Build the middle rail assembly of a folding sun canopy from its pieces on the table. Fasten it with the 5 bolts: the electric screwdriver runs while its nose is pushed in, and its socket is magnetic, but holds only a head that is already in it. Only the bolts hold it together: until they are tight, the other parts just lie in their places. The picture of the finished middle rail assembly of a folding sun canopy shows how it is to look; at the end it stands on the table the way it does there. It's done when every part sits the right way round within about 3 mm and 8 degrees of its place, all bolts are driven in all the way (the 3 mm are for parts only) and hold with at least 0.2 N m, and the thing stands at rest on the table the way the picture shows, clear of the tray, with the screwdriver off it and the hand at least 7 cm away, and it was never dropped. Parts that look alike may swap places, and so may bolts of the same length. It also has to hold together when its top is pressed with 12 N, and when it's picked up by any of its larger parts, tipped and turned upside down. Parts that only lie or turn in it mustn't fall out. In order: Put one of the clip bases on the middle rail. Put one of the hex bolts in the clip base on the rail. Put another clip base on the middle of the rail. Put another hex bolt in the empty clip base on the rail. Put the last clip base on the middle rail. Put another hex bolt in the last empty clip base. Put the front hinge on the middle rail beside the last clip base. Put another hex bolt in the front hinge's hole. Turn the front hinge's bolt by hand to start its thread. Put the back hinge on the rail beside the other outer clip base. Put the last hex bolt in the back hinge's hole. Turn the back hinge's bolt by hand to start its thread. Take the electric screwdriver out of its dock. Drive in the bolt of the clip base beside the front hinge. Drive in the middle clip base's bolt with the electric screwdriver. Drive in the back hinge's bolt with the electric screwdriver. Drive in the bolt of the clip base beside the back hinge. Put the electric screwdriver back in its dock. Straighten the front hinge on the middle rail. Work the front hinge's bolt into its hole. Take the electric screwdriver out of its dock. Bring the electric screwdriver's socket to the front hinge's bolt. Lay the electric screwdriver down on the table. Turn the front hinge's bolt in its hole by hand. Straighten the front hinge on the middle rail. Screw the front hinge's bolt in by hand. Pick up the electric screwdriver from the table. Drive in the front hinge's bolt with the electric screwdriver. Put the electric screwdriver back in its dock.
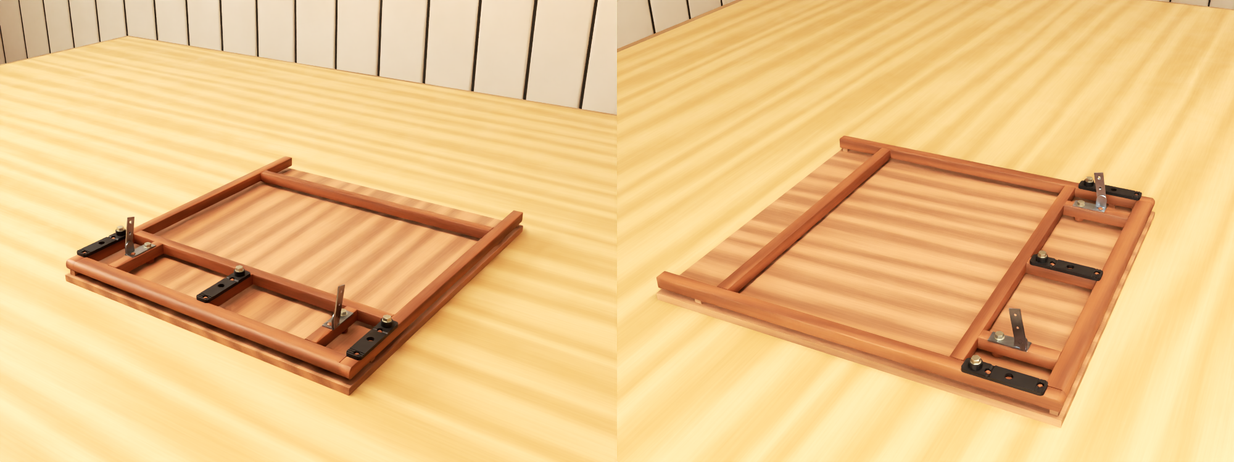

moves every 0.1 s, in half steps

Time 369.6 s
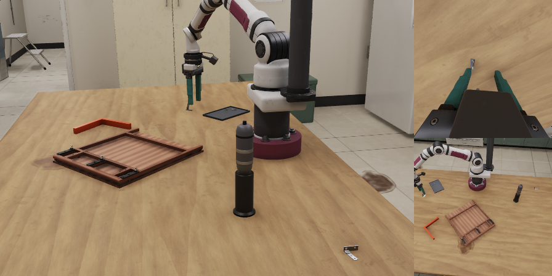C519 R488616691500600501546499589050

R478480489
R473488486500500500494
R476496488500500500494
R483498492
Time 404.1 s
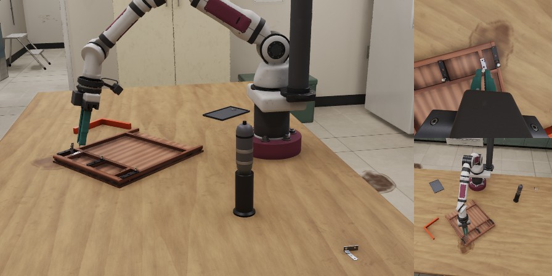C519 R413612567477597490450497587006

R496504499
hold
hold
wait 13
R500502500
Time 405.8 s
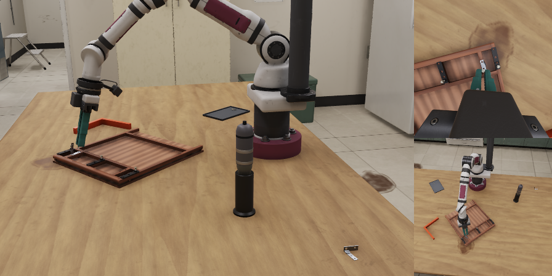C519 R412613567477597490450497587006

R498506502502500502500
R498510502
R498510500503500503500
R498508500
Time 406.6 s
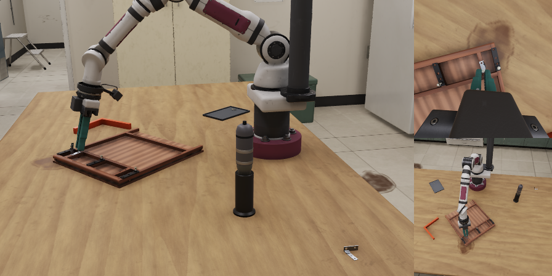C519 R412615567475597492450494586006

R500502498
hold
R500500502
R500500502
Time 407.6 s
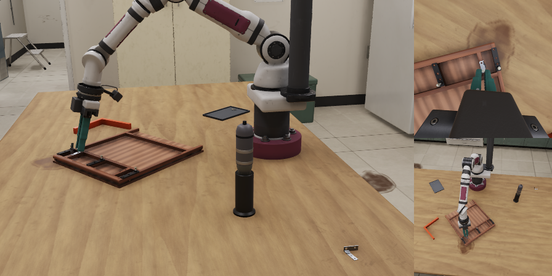C519 R412616567475597492450494586006

hold
R500502502
R500504502
R500506502
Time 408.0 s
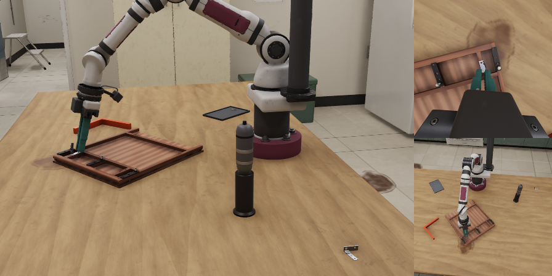C519 R412617567475597492450494586006

R502506500
hold
hold
hold
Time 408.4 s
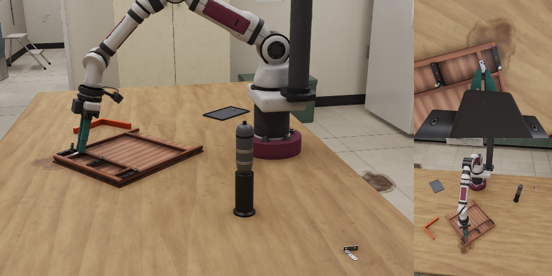C519 R412617567475596492450494586006

hold
hold
hold
hold
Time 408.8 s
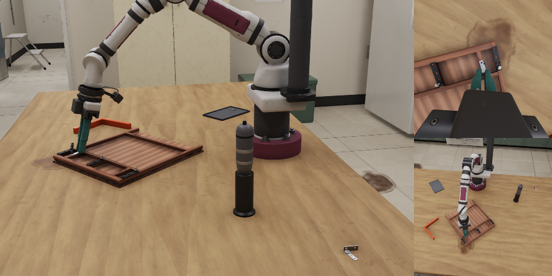C519 R412617567475596492450494586006

hold
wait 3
R498502500
R496502499
hold
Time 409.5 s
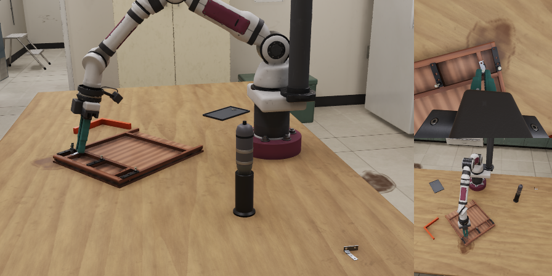C519 R412617567475596492450494586006

R500502498
R502504498
hold
R502502502
hold
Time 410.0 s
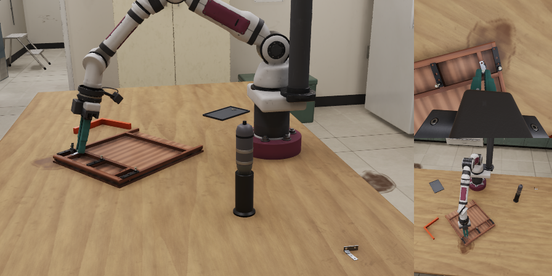C519 R412617567475596492450494586006

hold
R500502502
R500502500
hold
hold
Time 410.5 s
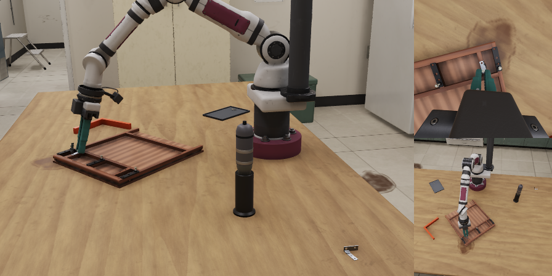C519 R412617567475596492450495586006

hold
hold
hold
hold
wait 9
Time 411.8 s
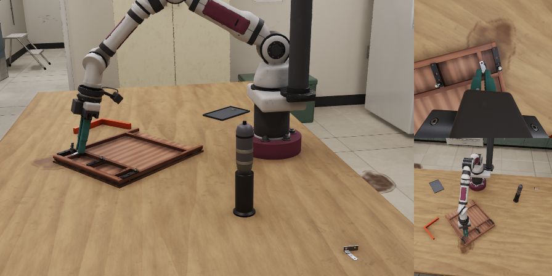C519 R412617567475596492450494586006

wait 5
R500502500500500500507
hold
hold
hold
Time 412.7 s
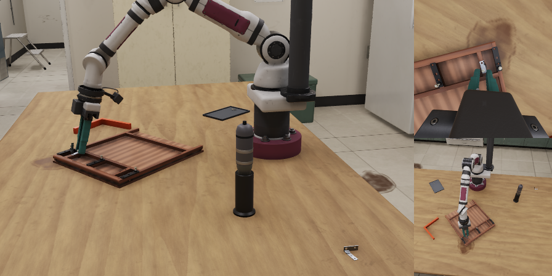C519 R412618567475596492450494586013

hold
hold
hold
R500500500500500498500
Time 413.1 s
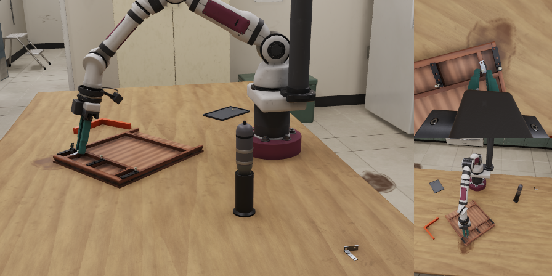C519 R412618567475597492450494586013

R500498500501498494500
R500498500504496491500
R498498500505496489500
R498498500505496487500
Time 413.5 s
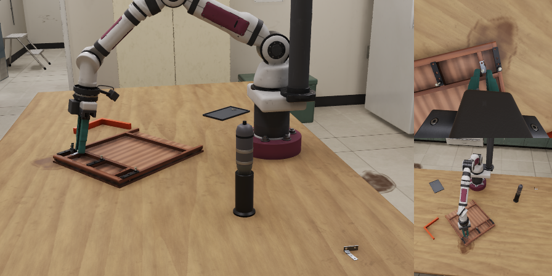C519 R412617567482598494448496585013

R500498498505496487500
R500498500507496489500
R498498500506488491500
R498498500506468493500
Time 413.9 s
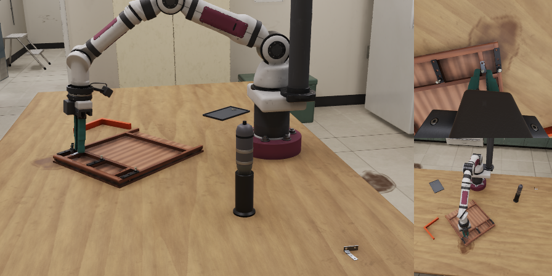C519 R412617567490599497441497581013

R500500502507450497500
R500500502506446499500
R498500502504454501500
R498500500502476500500
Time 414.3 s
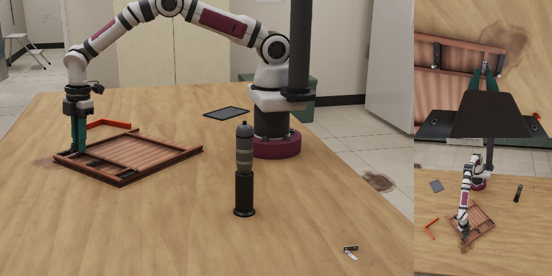C519 R411617567492600498417494556013

hold
R500500500500500500500
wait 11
R500500500500500500497
R500500500500500500508
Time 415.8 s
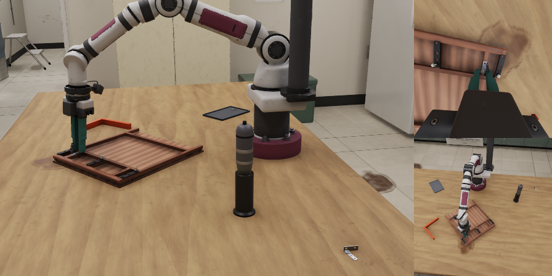C519 R411617567492600498417494555013

hold
R500500500500500500497
hold
hold
hold
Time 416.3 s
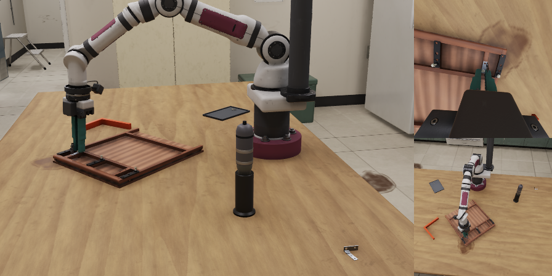C519 R411617567492600498417494555007

hold
R500500500500500500497
R500502500
R500504500
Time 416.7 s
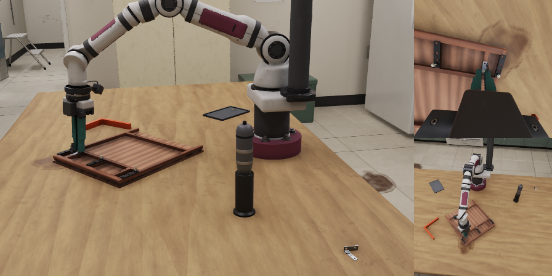C519 R411617567492600498417494555006

hold
R500506500
hold
R500504500
hold
R500504500498512500500
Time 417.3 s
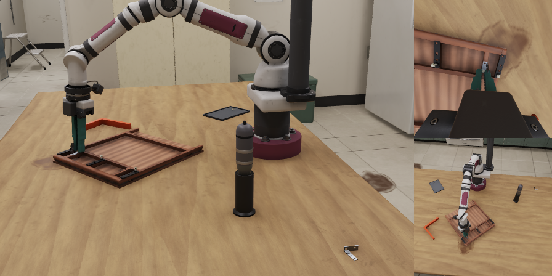C519 R411617567492600498417494555006

R500504498496546499500
R502504498494576499500
R503504497494588499500
R501504496493590496500
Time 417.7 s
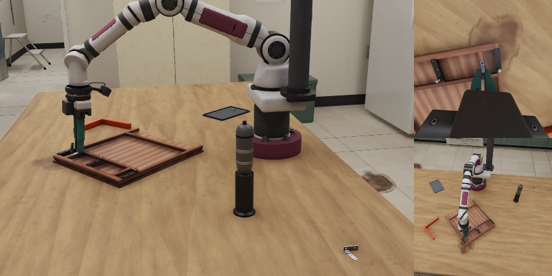C519 R412617567491600498449497586006

R501504496493590496500
R501504496490590498500
R501504496492590498500
R499504496493578496500
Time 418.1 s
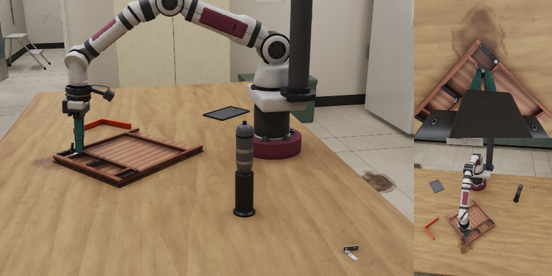C519 R412617566492600498511503599006

R499504496494544499500
R500504498
hold
hold
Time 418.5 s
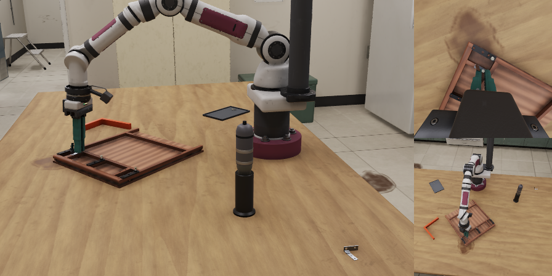C519 R412617566492600498530505595006

hold
hold
hold
hold
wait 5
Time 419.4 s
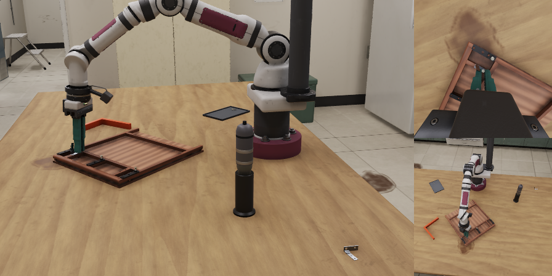C519 R412617566492600498530505595006

hold
R500504498500500498507
hold
hold
hold
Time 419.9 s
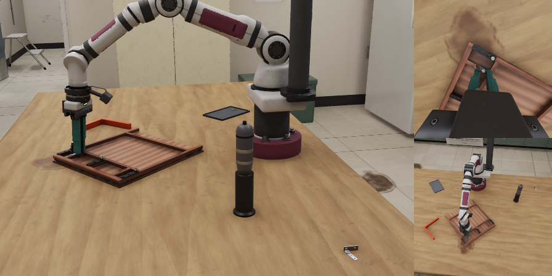C519 R412617566492600498530504595013

hold
hold
hold
R500498500
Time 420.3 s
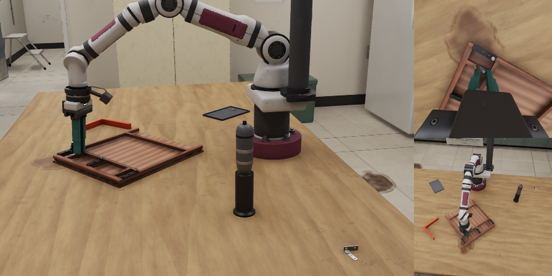C519 R412617566492600498530504595013

R500494502
R500496502502478500500
R500498502503442503500
R500500502505418503500
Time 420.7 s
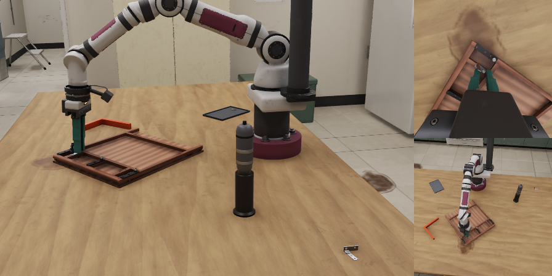C519 R412617566492600498512503599013

R500500502508412502500
R500500502508412502500
R500500502507412504500
R499500504507412504500
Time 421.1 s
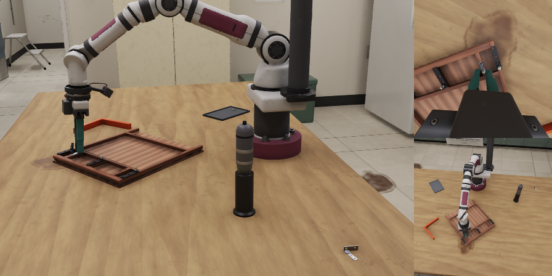C519 R412617566492600498451498587013

R497498503508410502500
R498498502506434501500
R498500500502468500500
hold
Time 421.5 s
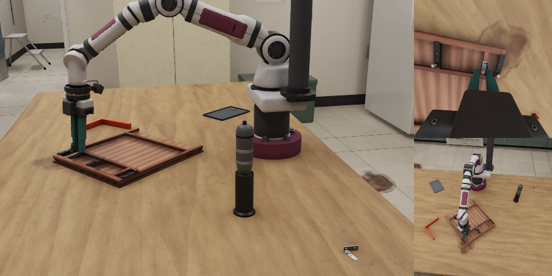C519 R411617567492600498417495556013

hold
hold
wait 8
R500500500500500500497
R500500500500500500496
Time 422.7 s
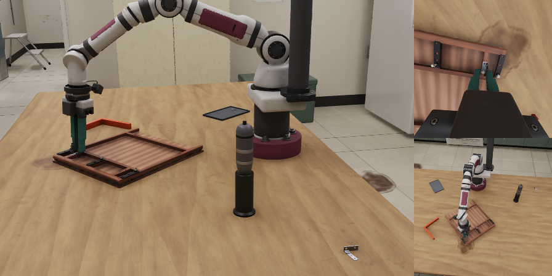C519 R411617567492600498417495556012

R500500500500500500508
R500500500500500500497
hold
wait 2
R500502500
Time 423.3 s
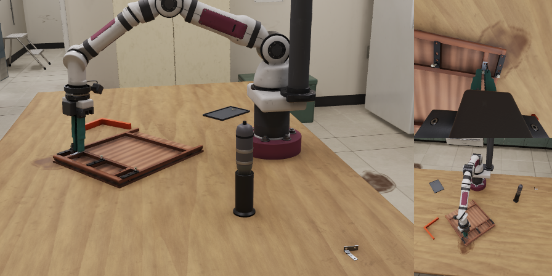C519 R411617567492600498417495556006

R500504500
R500506500
hold
R500506500500500500508
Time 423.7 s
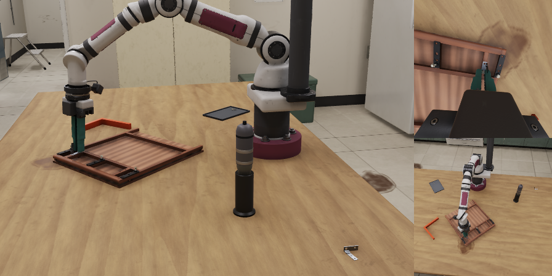C519 R411617567492600498417495556006

hold
R502504500500522500500
R502504498496556499500
R502504498493580496500
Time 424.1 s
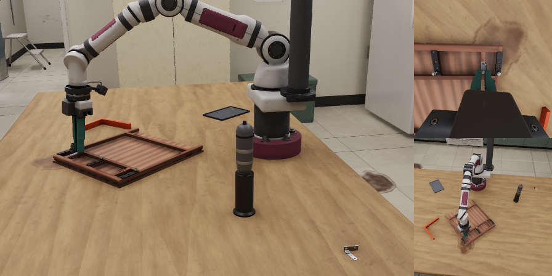C519 R411617567491600498434496575007

R502504498493590496500
R503504497493590496500
R503504497492590498500
R501504496492590498500
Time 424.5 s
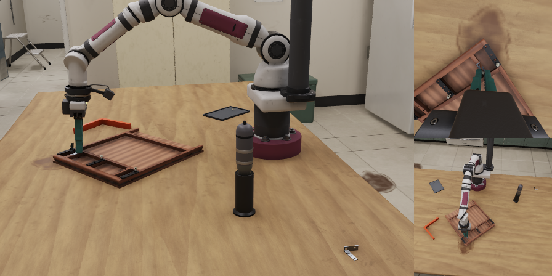C519 R411617566491600498491501600007

R500504498493590496500
R500502498493568496500
R500502500496534499500
hold
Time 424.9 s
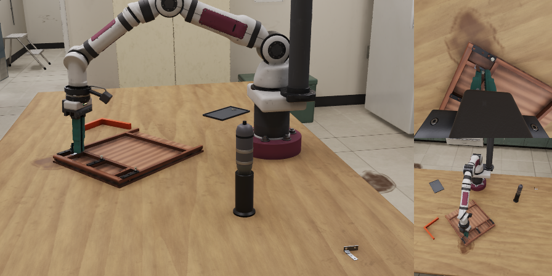C519 R411617566492600498530505595007

hold
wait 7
R500502500500500500509
hold
hold
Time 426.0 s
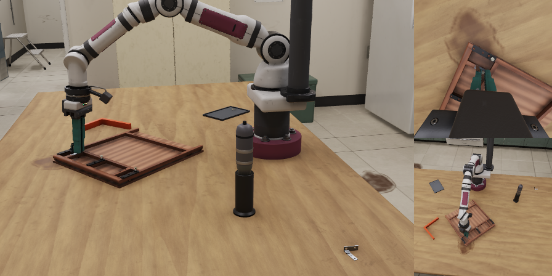C519 R411617566492600498530505595007

R500502500500500498509
R500502500500500498514
R500502500500500500506
R500500500500500500497
